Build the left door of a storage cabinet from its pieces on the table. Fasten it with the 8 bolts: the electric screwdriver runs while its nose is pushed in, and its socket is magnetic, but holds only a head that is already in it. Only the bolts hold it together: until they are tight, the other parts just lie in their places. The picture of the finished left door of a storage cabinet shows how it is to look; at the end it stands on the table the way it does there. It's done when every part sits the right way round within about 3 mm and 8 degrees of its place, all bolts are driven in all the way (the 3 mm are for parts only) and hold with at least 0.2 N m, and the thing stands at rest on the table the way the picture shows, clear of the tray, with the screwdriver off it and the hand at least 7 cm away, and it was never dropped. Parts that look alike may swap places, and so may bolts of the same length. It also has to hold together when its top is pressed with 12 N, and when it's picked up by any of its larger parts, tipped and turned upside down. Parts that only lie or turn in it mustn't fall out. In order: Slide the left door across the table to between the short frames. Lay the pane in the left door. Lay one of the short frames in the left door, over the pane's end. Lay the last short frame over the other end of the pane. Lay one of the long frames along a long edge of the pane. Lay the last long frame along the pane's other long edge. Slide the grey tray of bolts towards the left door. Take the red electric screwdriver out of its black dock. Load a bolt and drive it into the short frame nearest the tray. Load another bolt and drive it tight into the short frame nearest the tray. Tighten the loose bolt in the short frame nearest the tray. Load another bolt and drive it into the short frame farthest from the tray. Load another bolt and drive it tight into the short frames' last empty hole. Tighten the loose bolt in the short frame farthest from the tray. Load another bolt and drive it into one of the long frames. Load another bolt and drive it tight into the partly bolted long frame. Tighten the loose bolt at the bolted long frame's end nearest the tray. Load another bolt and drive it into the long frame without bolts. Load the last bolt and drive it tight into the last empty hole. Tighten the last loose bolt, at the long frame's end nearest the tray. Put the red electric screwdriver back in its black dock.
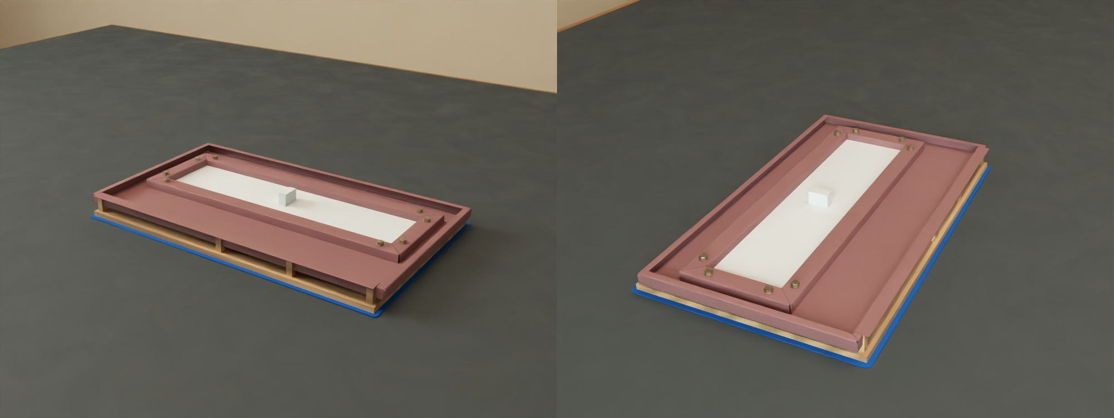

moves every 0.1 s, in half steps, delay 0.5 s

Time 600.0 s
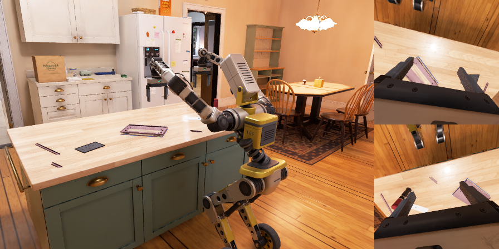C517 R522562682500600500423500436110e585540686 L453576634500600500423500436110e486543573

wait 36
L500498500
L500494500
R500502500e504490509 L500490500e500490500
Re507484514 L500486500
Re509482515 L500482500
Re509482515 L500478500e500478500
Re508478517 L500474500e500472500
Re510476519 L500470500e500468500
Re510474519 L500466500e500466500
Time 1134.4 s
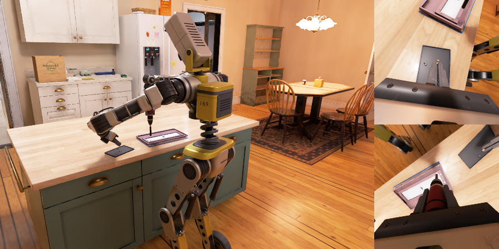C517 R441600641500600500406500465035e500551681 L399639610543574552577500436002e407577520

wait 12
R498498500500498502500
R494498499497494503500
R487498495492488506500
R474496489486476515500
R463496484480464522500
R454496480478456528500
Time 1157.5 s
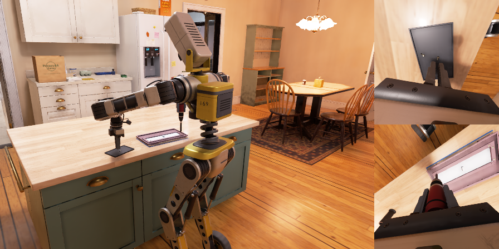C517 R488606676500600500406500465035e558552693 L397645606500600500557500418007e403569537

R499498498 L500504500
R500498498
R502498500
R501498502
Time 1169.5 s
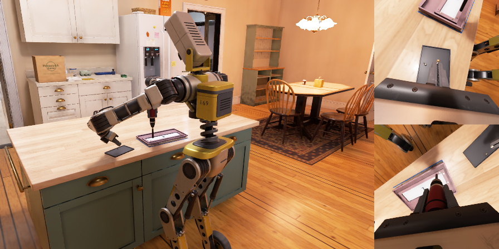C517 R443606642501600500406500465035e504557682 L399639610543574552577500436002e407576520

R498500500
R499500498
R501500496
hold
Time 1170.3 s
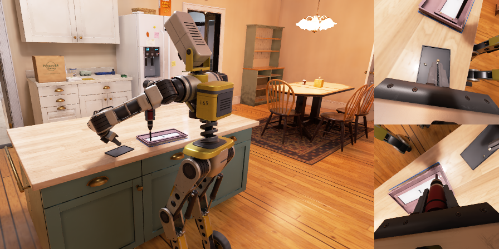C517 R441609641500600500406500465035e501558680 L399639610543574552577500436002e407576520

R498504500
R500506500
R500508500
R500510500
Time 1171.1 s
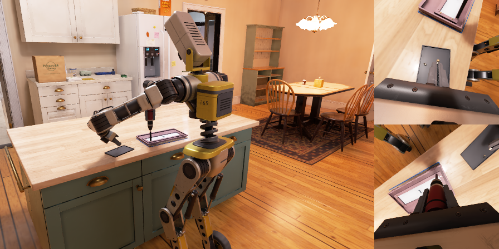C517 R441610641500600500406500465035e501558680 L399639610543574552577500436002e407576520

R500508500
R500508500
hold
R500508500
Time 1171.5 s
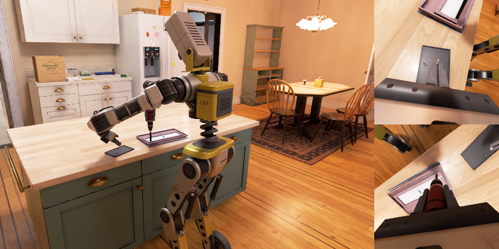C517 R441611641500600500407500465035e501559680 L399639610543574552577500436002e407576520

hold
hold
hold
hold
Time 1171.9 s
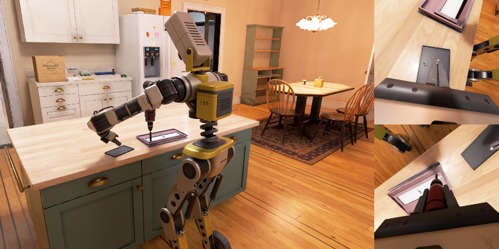C517 R441611641500600500407500464035e501559680 L399639610543574552577500436002e407576520

hold
hold
hold
hold
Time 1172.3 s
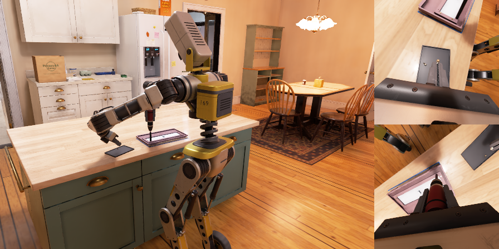C517 R441611641500600500407500464035e501559680 L399639610543574552577500436002e407576520

hold
hold
hold
hold
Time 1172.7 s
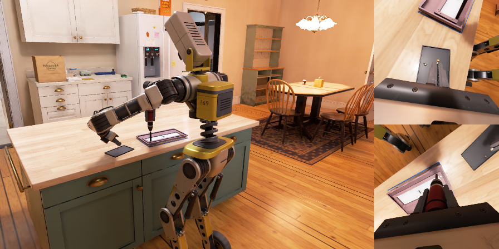C517 R441611641500600500407500464035e501559680 L399639610543574552577500436002e407576520

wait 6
R500504500
R500498500
R500488500
R498478500
R496462499498496501500
R489456495494490507500
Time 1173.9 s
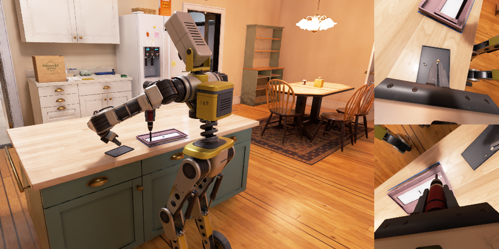C517 R441611641500600500407500464035e501559680 L399639610543574552577500436002e407576520

R478464490489480512500
R465472485483468518500
R453480482477456527500
R445486480476450535500
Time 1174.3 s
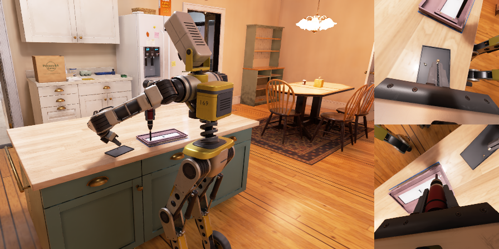C517 R440608641500600500407500464035e501558680 L399639610543574552577500436002e407576520

R443488479477448540500 L500500500
R446490478481450541500
R450492479484456539500
R457496481489466534500
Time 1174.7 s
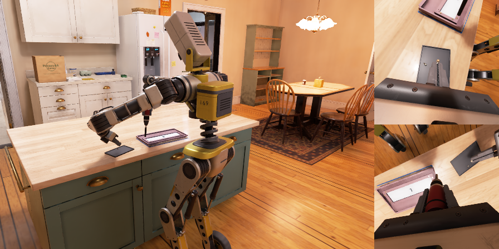C517 R434601638490599488416485447035e501556681 L399639610543574552577500436002e407576520

R471502486494478525500
R482504489497488514500
R492506492497494505500
R496506493
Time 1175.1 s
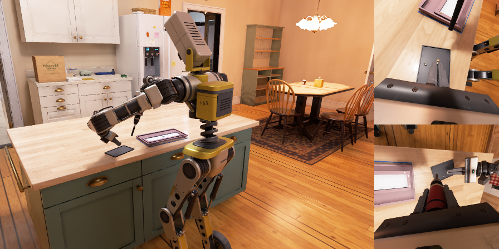C517 R422599634471589465450455426035e503562681 L399639610543574552577500436002e407576520

R499506496
hold
hold
hold
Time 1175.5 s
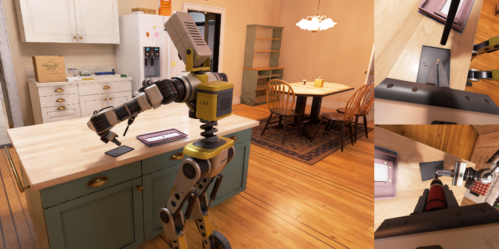C517 R416599631464582456469445422035e503566679 L399639610543574552577500436002e407576520

hold
hold
hold
hold
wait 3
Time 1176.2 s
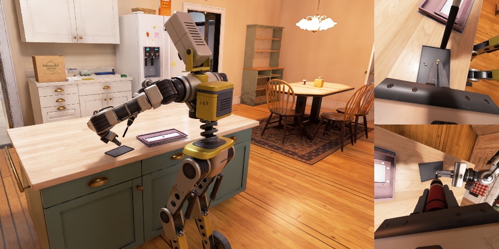C517 R416601630464582455470444423035e503567678 L399639610543574552577500436002e407576520

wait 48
L502496500
L505492503
L508484508
L510476511
L510478511
L508484508
L507486504
L504492501
R500498500499506498500 L501496502
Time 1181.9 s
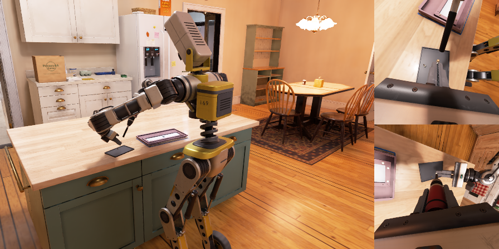C517 R416601630464582455470444423035e503567678 L400637611543574552577500436002e407575520

R500498500494516492500 L501498504
R500498500485530486500 L499498504
R500498500479544478500 L498496501
R502498500476552471500 L500496500
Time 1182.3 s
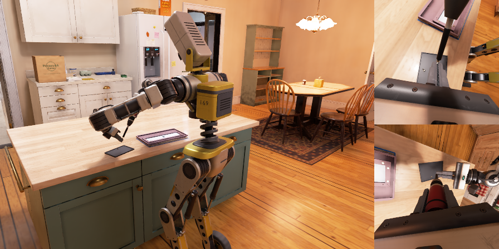C517 R416601630464582455470444423035e503567678 L402633612543574552577500436002e406574520

R502498500475556469500 L500496498
R502500500475556469500 L503498497
R502500500475558469500
R500500500475558469500 L502498500
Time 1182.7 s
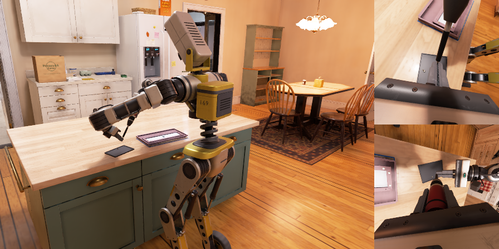C517 R416601630463582456457443430035e503567679 L402633613543574552577500436002e406574520

R500498502475558469500 L501498502
R500498502475558469500
R500498500475558469500 L500496502
R500500498475558469500
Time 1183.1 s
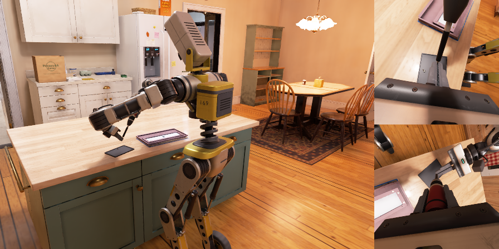C517 R416601630463582455422447467035e503568678 L402632613543574552577500436002e406574520

R500500498475558469500 L500498500
R500500500475558469500
R500500500475556469500
R500498500480546474500
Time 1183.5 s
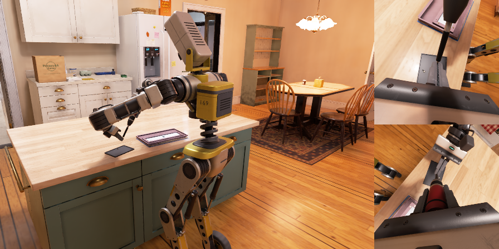C517 R416600630464582455407466514035e503568678 L402632613543574552577500436002e406574520

R502498500484534481500
R502498500491522487500
hold
hold
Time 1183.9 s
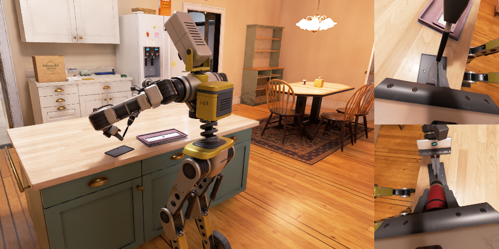C517 R416601630463582455419495558035e503569678 L402632613543574552577500436002e406574520

hold
hold
hold
hold
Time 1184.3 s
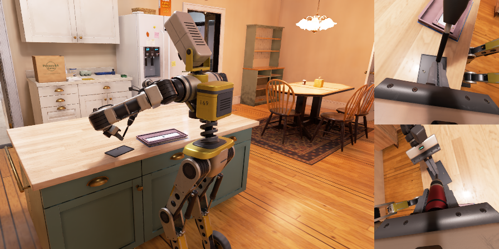C517 R416601630463582455438515577035e503569678 L402632613543574552577500436002e406574520

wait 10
L500502498
L501504496
R500498500503492503500 L500504498
R500496500508482508500 L500504500
R500496500516468519500 L498502501
R500496500520454526500 L496500499
R501494502524446529500 L497498497
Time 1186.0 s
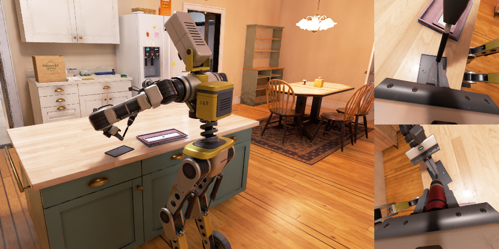C517 R416601630464582455439515577035e503569678 L402632613543574552577500436002e406574520

R501496502525442531500 L499496496
R501496502525442531500 L501498496
R501498502526442529500 L504500499
R502498500527442530500 L503502503
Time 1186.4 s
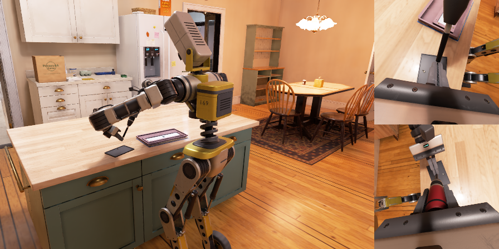C517 R416601630463582456424501566035e503569678 L402632613543574552577500436002e406574520

R502498500527442532500 L499502504
R500498500526442534500
R500498500525442531500 L498498500
R502496500525442531500
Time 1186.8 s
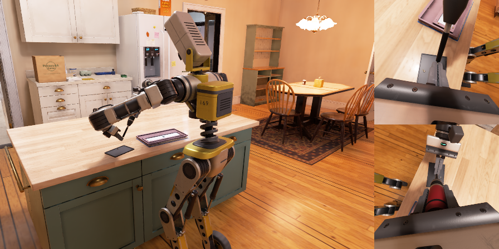C517 R416601630464581455407473525035e503569678 L402632613543574552577500436001e406574520

R502498500525442531500
R500498500525444531500
R500498500524446529500
R500498500519456523500 L502498500
